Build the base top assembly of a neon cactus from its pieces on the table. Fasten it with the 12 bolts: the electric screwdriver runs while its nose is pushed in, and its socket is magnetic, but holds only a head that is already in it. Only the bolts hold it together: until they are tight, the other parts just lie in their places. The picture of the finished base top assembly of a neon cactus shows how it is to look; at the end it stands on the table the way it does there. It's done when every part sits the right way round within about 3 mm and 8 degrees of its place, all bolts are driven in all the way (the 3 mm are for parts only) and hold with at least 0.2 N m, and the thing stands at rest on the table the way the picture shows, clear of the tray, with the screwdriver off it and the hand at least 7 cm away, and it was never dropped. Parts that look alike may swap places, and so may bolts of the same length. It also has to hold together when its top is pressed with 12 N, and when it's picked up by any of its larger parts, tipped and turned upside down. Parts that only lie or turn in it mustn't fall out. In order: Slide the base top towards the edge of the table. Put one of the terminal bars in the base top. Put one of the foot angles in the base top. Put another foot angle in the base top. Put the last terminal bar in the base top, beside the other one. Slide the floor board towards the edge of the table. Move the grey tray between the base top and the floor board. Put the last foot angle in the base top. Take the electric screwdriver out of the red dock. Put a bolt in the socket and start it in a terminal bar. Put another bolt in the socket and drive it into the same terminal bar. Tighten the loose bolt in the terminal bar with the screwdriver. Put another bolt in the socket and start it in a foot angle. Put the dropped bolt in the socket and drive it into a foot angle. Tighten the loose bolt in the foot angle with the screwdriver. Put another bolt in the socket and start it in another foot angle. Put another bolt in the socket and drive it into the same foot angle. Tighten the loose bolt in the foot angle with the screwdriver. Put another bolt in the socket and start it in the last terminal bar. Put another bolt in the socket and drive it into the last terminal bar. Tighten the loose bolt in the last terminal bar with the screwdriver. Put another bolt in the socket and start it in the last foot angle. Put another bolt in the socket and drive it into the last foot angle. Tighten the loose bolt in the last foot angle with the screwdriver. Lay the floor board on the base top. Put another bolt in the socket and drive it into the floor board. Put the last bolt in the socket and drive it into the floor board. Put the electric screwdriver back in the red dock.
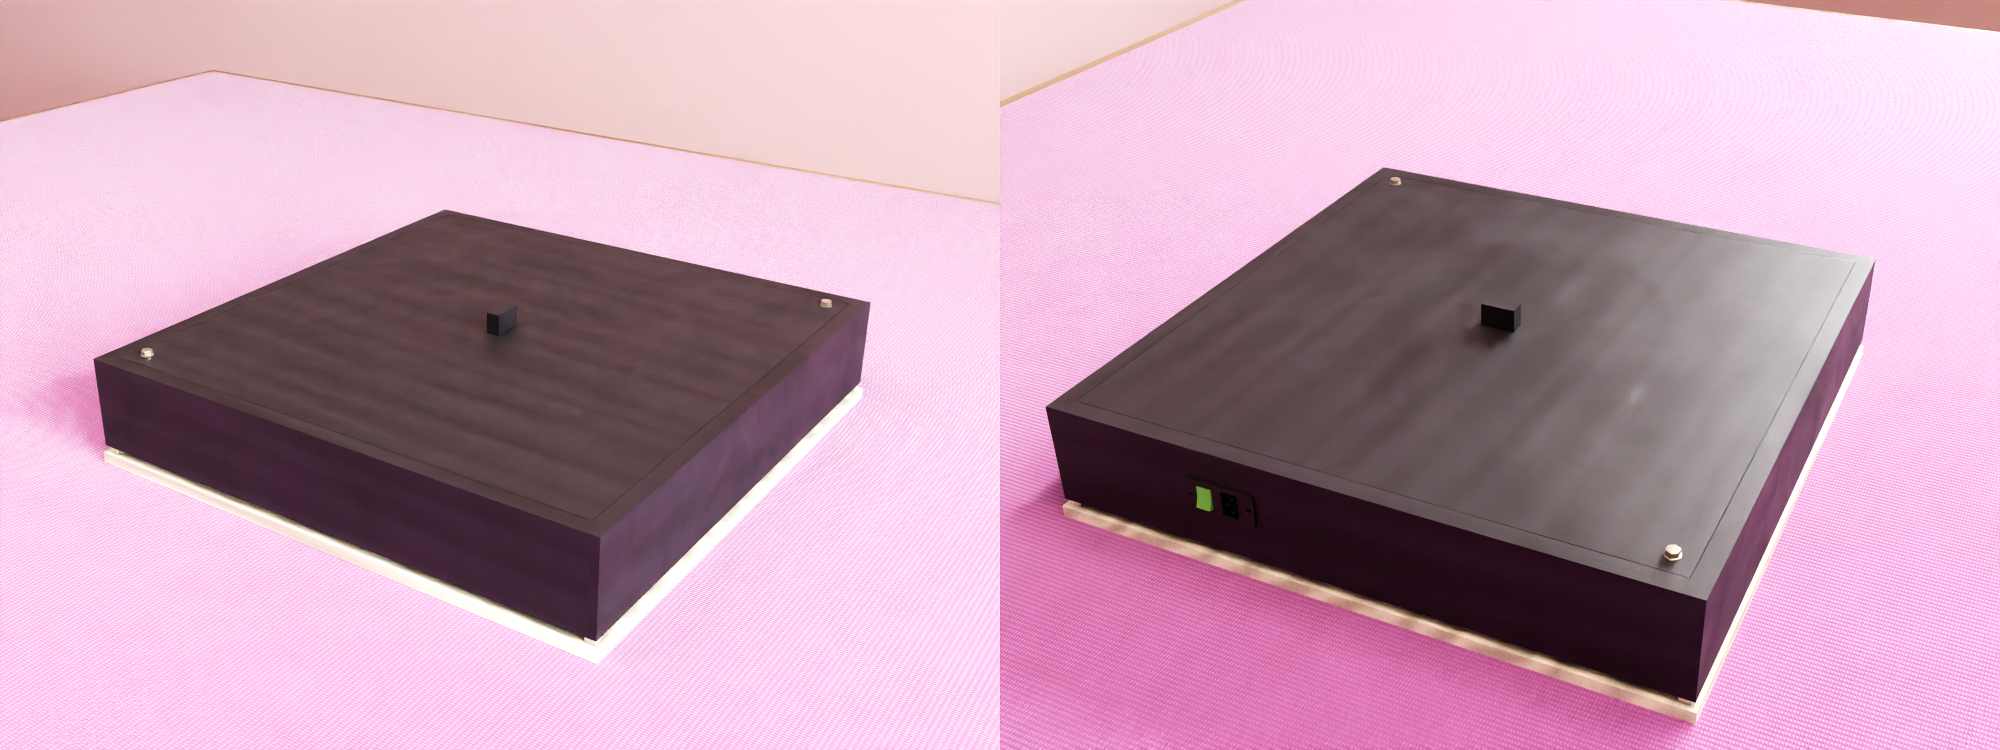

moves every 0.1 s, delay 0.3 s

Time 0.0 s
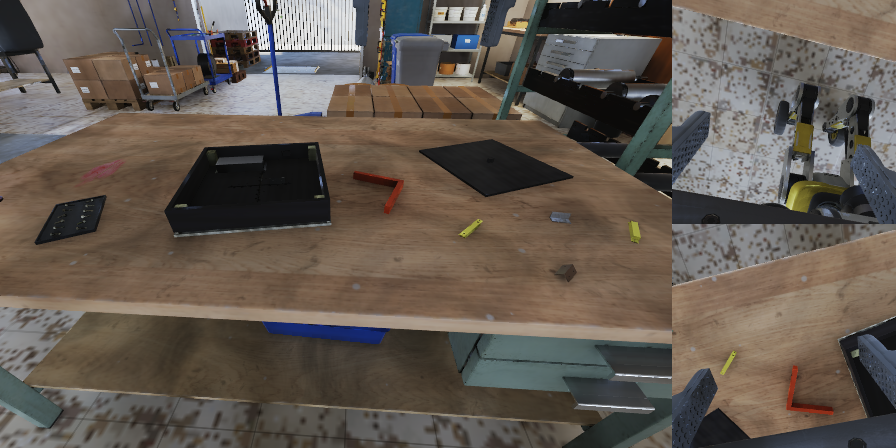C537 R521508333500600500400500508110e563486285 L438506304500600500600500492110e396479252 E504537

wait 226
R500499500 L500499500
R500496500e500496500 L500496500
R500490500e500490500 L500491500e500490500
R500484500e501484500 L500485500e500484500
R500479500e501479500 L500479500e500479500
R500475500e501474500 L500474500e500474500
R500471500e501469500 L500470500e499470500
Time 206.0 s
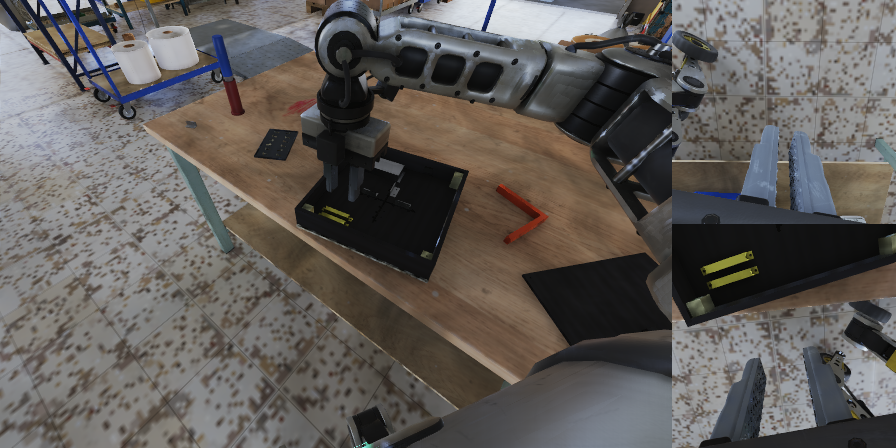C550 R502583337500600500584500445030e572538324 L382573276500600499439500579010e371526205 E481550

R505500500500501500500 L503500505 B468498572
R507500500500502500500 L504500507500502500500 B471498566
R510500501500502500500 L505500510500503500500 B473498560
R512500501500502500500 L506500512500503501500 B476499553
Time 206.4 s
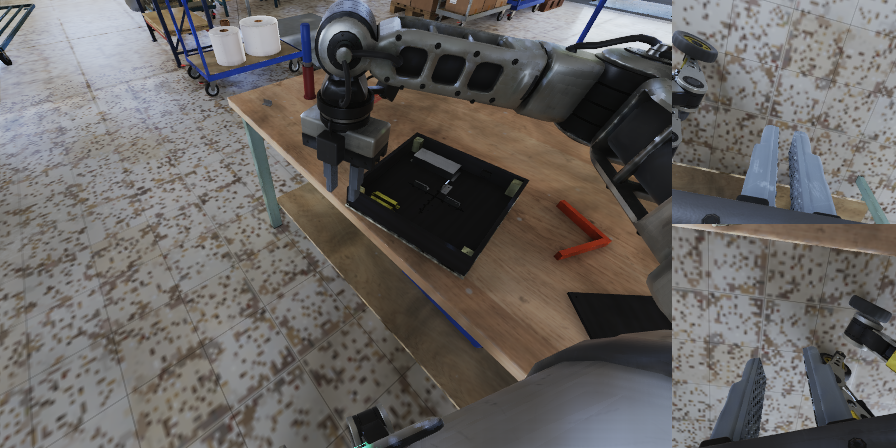C550 R503582337500600500583500445030e573538324 L382573277499600499439500579010e371526206 E481550

R512500500500503500500 L506500512500503500500 B480499546
R513500500500504500500 L506500514500503500500 B484500538
R514501500500504500500 L507500516499503500500 B487500529
R515501500500504500500 L509500516499504500500 B491500520
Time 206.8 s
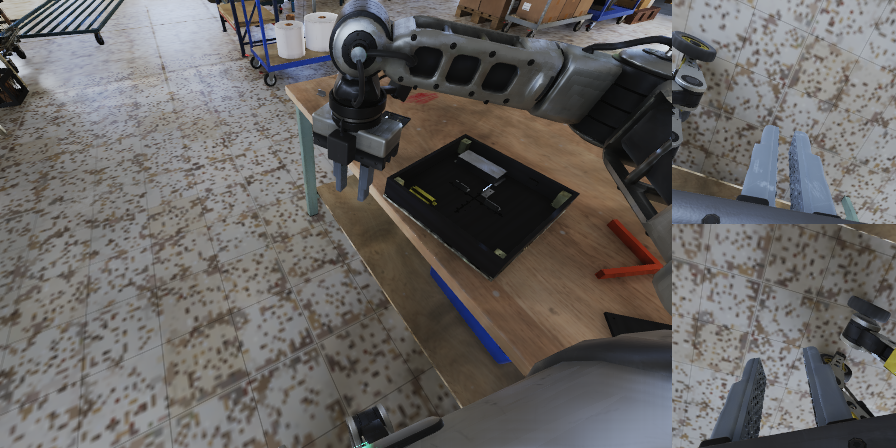C550 R507582337500600500581500442030e577538323 L384573281499600499443500582010e370524211 E481550

R517500499500504500500 L509500516500504500500 B495500511
R517500499500504500500 L509500517500504500500 B501500503
R515500499500503500500 L509500515500504500500 B508500500
R510501500500502500500 L506500511 B518500500
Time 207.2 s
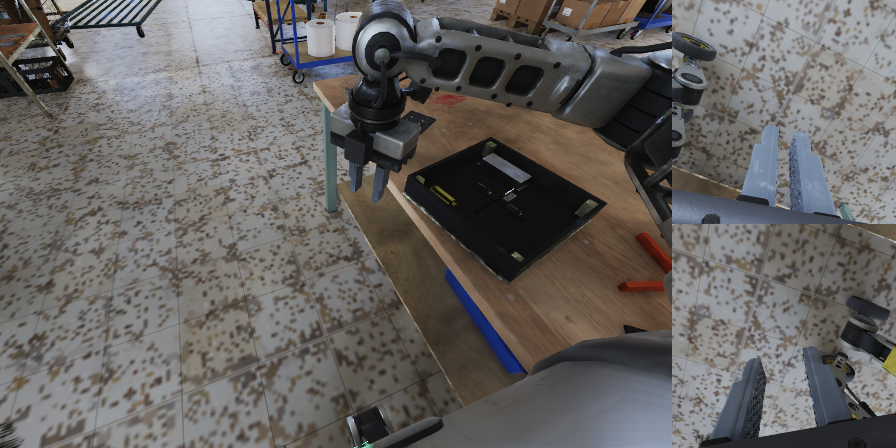C550 R514582337500600501578500437030e583538320 L388573287499600499447501585010e370520218 E480550

R505501500 L503501506500501500500 B527500500
R501501501499501500500 L500501503e501496502 B536500500
L500501502 B544500501
B551500501
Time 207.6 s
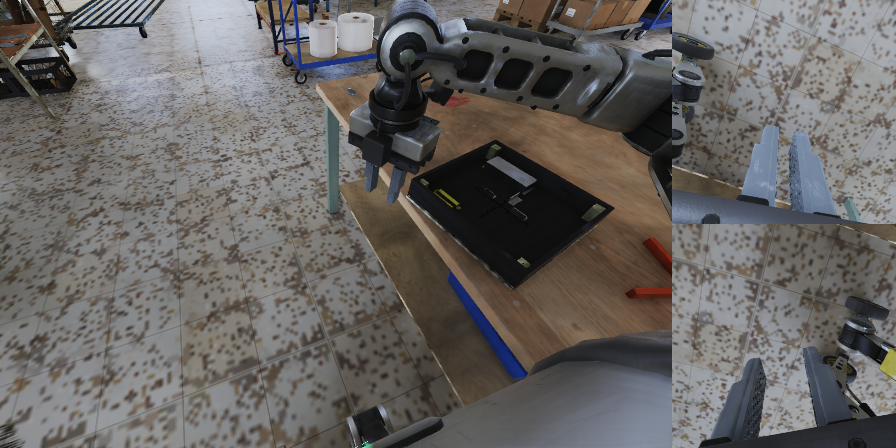C550 R518582336500600501576501434030e588538316 L391573292499600499450500587010e371519222 E480550

B557500501
R500500500 B563500500
B567500500
B569500501
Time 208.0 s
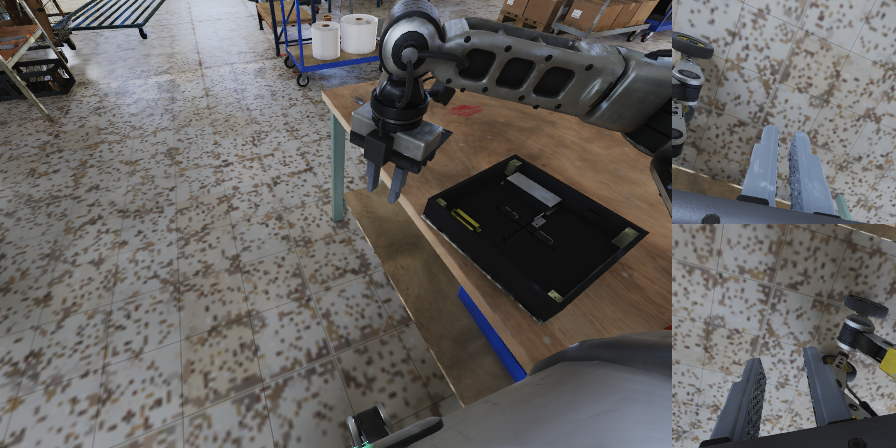C550 R518582336500600500575500434030e587538317 L391573292499600499450500587010e371518224 E480550

B570500501
B570500501
B570500500
B568500501
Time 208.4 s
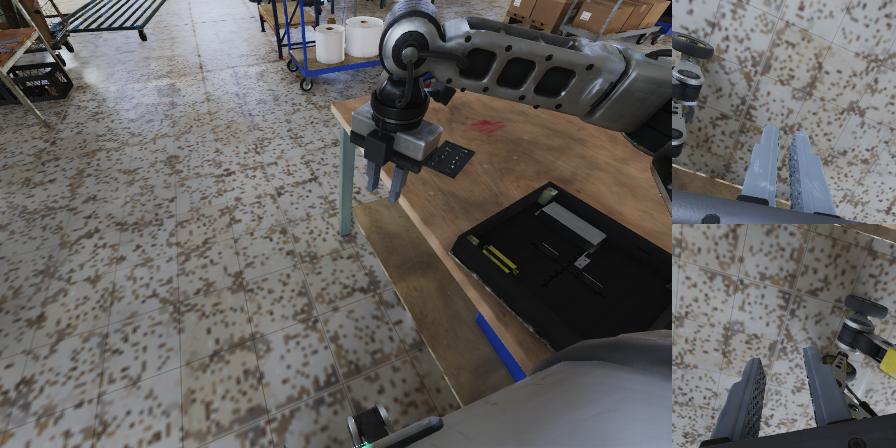C550 R518582336500600500575500434030e588537317 L391573292499600499450500587010e371518223 E480550

B564500501
B558500501
B553500500
B546500500
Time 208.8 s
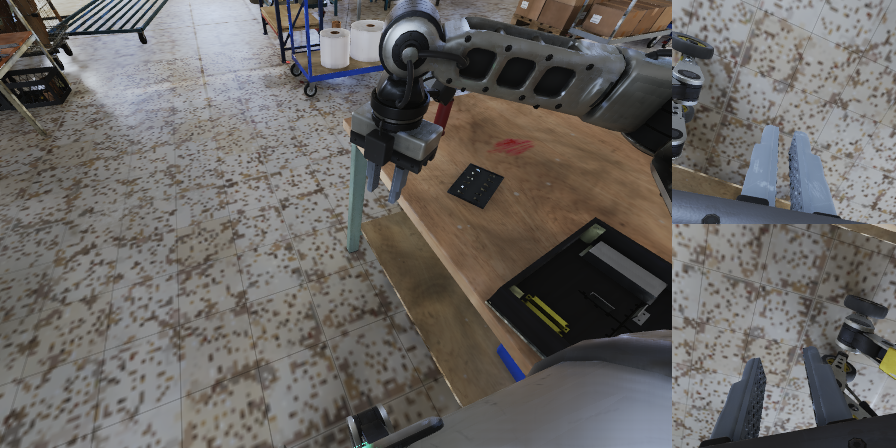C550 R518582336500600500575500434030e589537314 L391573292499600499450501587010e372518220 E481550

B538500500
B530500500
B521500500
B512500500
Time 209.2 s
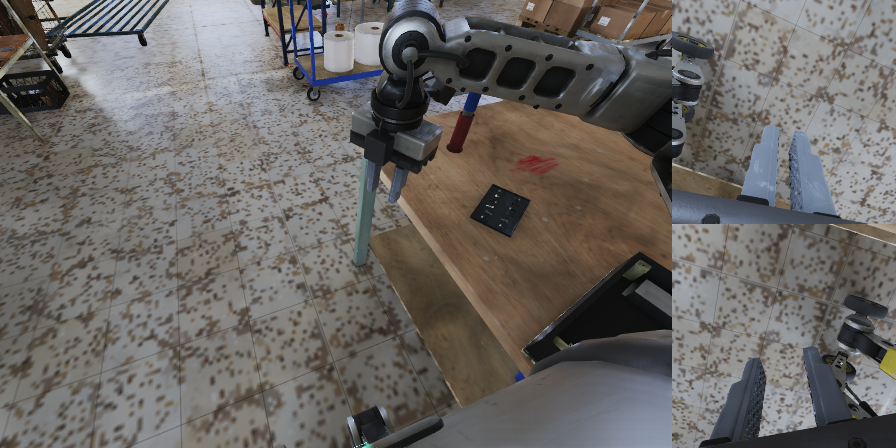C550 R518582336500600500575500434030e588537315 L391573292499600499450501587010e372518222 E481550

hold
hold
hold
hold
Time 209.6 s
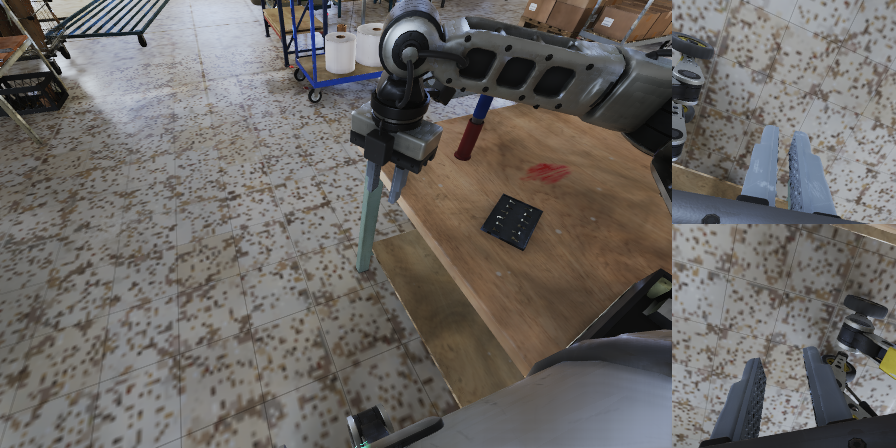C550 R518582336500600500575500434030e588537317 L391573292499600499450501587010e371518223 E481550

hold
hold
hold
hold
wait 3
